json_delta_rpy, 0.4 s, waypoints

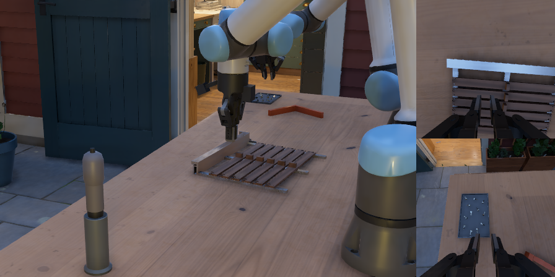R 573 -612 118, -1 -47 -88, -100 4 0, 20. L 469 84 101, 0 0 -100, -5 -100 0, 15. Camera 13 1418 513, 35 -89 -29, -93 -37 1

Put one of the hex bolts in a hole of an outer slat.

{"right": {"position": {"x": 12.0, "y": -24.8, "z": -8.1}, "rotation": {"roll": -6.2, "pitch": 0.6, "yaw": -40.3}}, "left": {"position": {"x": 5.9, "y": 91.0, "z": 29.0}, "rotation": {"roll": 0.7, "pitch": 0.5, "yaw": 10.2}, "grip": 0.73}}
